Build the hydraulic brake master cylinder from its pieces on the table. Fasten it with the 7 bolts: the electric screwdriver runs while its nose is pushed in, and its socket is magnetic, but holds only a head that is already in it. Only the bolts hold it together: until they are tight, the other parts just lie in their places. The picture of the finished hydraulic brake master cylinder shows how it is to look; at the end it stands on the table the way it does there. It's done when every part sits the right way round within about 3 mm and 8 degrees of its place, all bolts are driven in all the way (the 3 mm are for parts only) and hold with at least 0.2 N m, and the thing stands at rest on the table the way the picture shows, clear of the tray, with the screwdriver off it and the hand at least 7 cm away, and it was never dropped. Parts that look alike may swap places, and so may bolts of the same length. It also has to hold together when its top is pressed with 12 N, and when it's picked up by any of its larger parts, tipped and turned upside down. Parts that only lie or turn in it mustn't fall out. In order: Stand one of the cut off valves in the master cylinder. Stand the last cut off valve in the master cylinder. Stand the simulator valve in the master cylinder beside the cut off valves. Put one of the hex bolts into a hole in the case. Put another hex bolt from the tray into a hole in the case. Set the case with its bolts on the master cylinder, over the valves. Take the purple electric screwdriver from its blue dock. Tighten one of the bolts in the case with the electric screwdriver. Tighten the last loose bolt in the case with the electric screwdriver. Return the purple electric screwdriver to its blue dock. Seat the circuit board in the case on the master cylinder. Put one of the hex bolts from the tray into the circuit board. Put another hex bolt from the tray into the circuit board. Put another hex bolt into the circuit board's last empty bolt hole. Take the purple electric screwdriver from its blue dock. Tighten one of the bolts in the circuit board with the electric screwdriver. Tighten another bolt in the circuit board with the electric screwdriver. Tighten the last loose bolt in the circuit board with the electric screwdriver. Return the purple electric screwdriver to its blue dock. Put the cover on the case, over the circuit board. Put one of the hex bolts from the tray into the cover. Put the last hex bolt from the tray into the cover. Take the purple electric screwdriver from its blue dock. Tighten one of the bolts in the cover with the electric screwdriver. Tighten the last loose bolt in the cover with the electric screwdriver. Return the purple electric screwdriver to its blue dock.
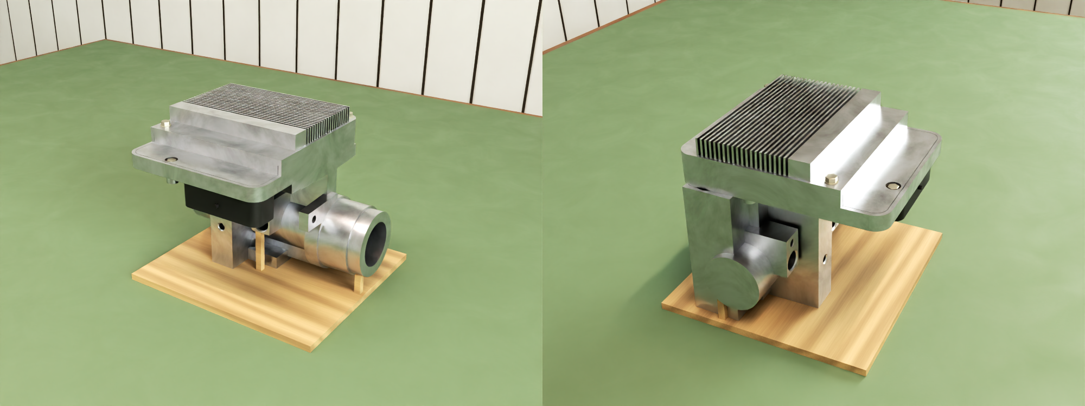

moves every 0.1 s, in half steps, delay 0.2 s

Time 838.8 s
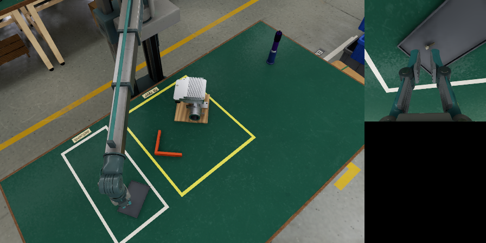C557 R428784334499600501583500556015e428726358

R500500498500452500500
R498500498500452500500
R498500498500452500500
R500502498500452500500
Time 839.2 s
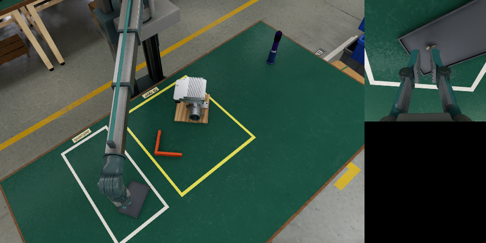C557 R427784334499600501565500576015e428726358

R500500498500452500500
R500500498500452500500
R498500498500452500500
R498500498500452500500
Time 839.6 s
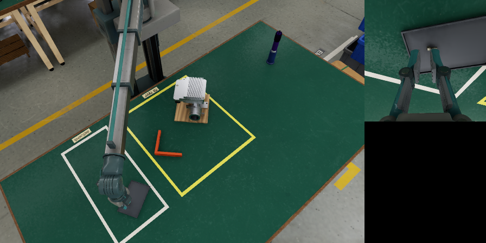C557 R427784333499600501543500590014e427726358

R498500498500452500500
R500500498500452500500
R500500498500452500500
R500500500500452500500
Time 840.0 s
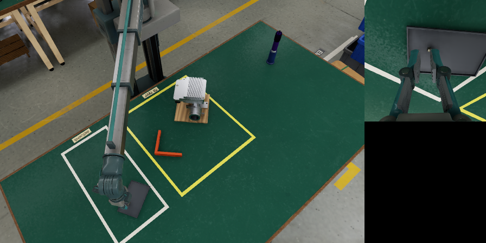C557 R427784333498600500517500599014e427726357

R500500500500452500500
R500500500500452500500
R500500498500452500500
R500500498500452500500
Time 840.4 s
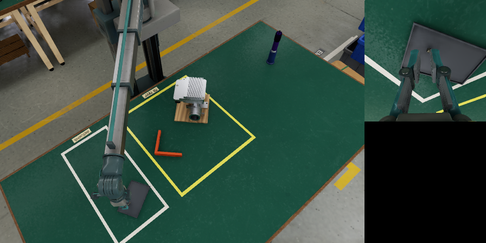C557 R427784333498600500490500599015e427726357

R500500498500452500500
R500500500500454500500
R498502498500454500500
R498502498500452500500
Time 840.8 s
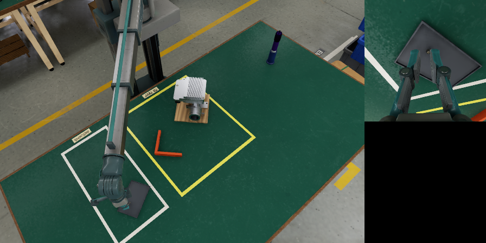C557 R427784332498600500464500593014e427726357

R498502498500452500500
R500502498500452500500
R500504498500452500500
R500506498500452500500
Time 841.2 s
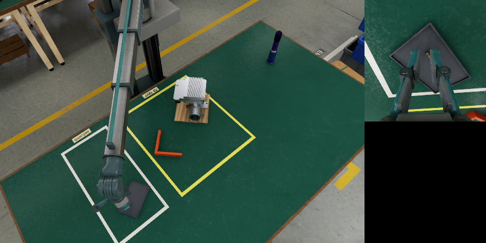C557 R426784332499600499440500580014e427726357

R498508500500456500500
R498508500500462500500
R500506500500474500500
hold
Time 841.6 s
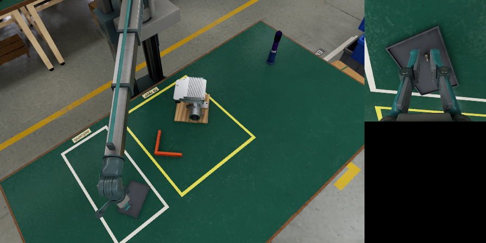C557 R426785331499600499422500562015e427727357

hold
R500500500
hold
hold
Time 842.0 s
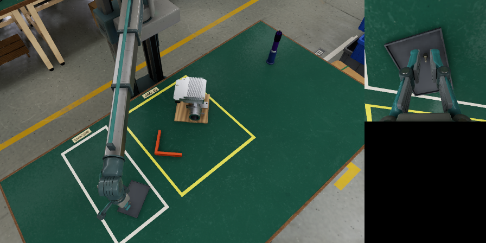C557 R426786331499600499417500555015e427727357

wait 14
R500502500
R500508500
R500514498500500500503
R498522498
R496524499500502500497
R496524501498502498500
R498518500498504498500
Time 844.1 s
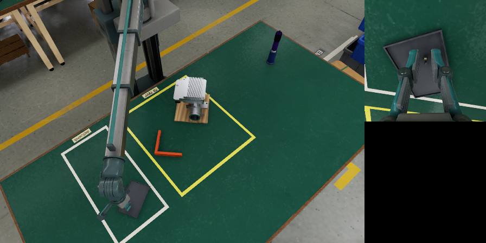C557 R426787331499600499417500555017e427729356

hold
hold
hold
hold
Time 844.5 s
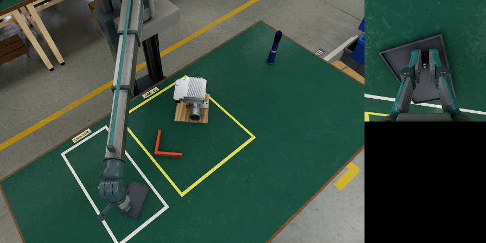C557 R426791331499600498417501556012e426732357

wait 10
R502502500
R502504498502500502500
hold
hold
hold
hold
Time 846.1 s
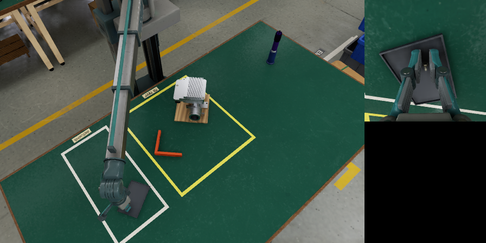C557 R426791331499600498418500557012e427732356

hold
hold
hold
R500500500500500500488
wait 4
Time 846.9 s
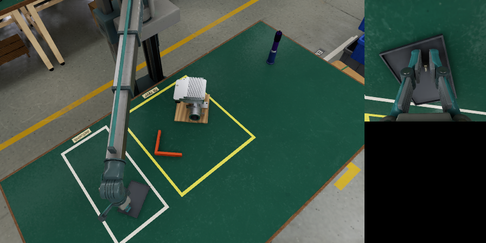C557 R426791331499600499418500557011e427732356

hold
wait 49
R500496500
R500486500
R501474504498500500500
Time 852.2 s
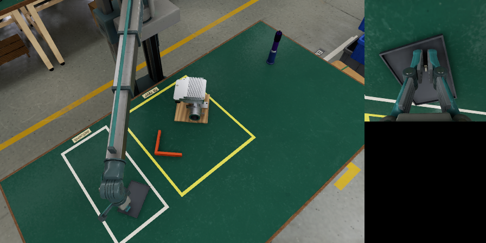C557 R426791331499600499418500557007e427732356

R511462522496500503500
R521454547493502507500
R535454577488504513500
R544458599483506518500
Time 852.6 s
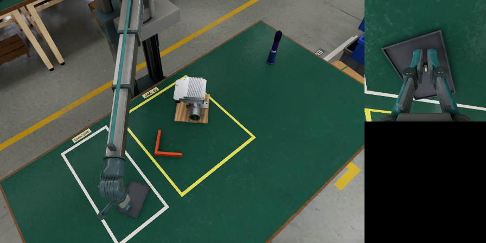C557 R427787332498600498418500557007e427729357

R549460617479508518500
R551460625480508520500
R553460624480508520500
R552460622480508520500
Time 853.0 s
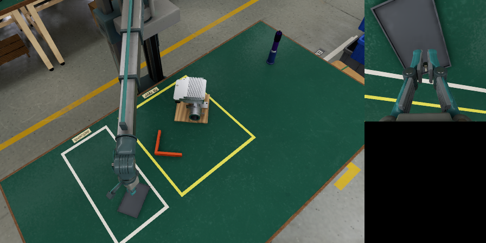C557 R434780348489599489420498560007e437723376

R550464621480508520500
R546466621480508520500
R545468624480508520500
R545470626480508520500
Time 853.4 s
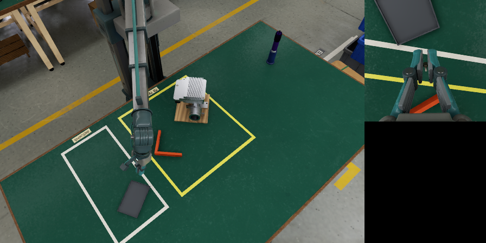C557 R442774368477595478423496564007e450719402

R547468627480508520500
R549466627480508520500
R551464627480508520500
R551464627480508520500
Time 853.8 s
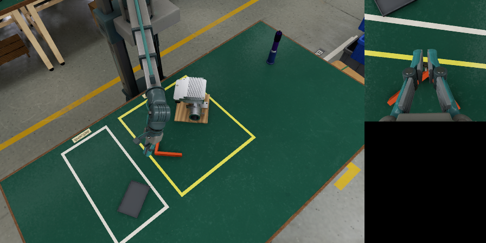C557 R450769389465588469426495567007e462717427

R549464625480508520500
R549462623480508520500
R548462621480508520500
R550462621480508520500
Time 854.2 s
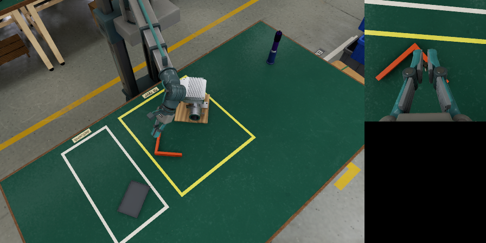C557 R458763406455581462430495571007e474716451

R551460623480508520500
R552460622480508520500
R553464624480508520500
R551468625480508520500
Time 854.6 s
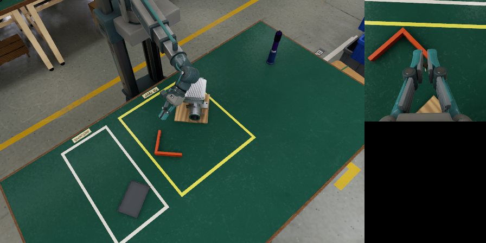C557 R467756429444569454434495575007e485716473

R549472625480510520500
R547472625480510520500
R549474627480510520500
R552478628480508520500
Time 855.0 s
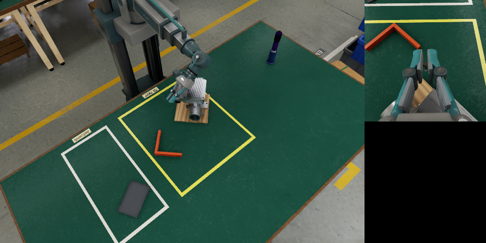C557 R476751449434556450438497578007e496716494

R554484630478508521500
R556494628480508520500
R549504617481508518500
R541512596485508515500
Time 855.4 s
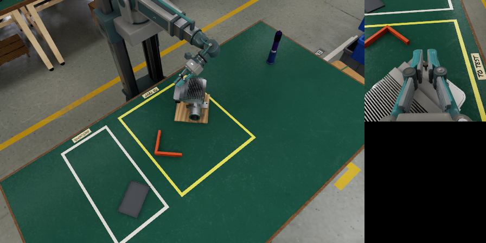C557 R485748470427542446441500581007e506720513

R524522562
R512528532
R504524511500502502500
hold
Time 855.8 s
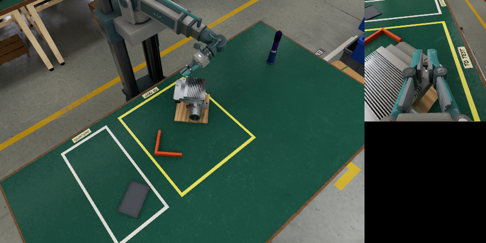C557 R491749484422531446444503583007e514726527

R500506500
hold
hold
hold
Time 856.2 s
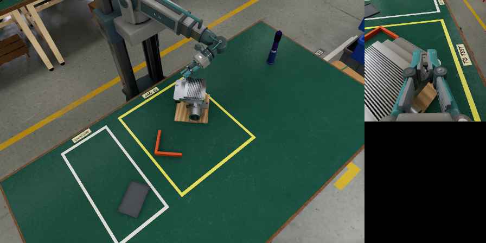C557 R491752486421531446444502583007e515729528

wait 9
R500502500498500502500
R500504500497500505500
R500506502493500507500
R500508502493500507500
R500508502495500505500
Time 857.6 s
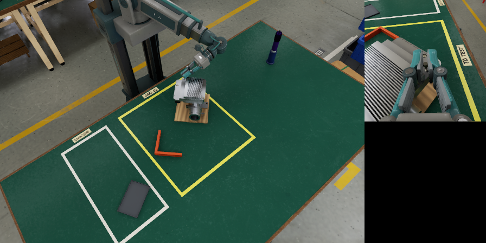C557 R491752486421530446444502583007e515730528

R498506500
R498504500
R498504500
hold
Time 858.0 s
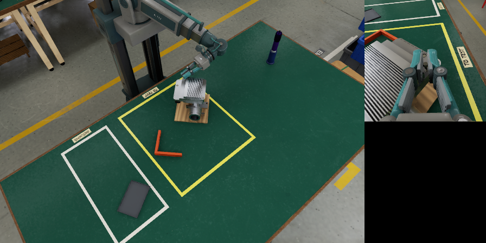C557 R491753486420525445444503583007e515733529

R500504500
hold
hold
hold
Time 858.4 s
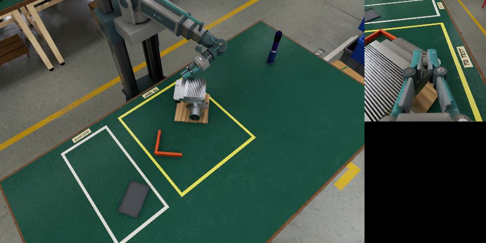C557 R491754486420525445444503583007e515733529

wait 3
R500500500498500500515
R500500500500500500506
hold
R500500500500500500500
hold
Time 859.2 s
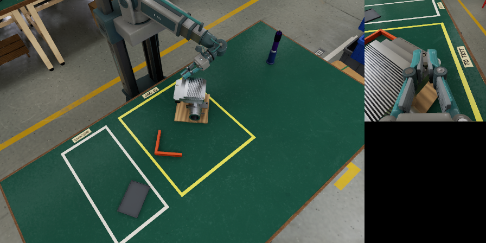C557 R491754486420525445444503583009e515733529

hold
hold
hold
hold
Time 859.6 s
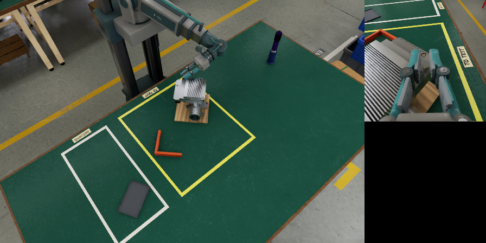C557 R491754486420525445444503583013e515733529

hold
hold
hold
hold
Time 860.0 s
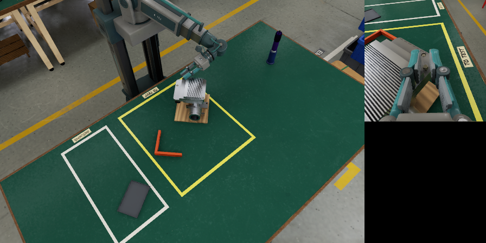C557 R491754486420525445444503583013e515733529

hold
hold
hold
hold
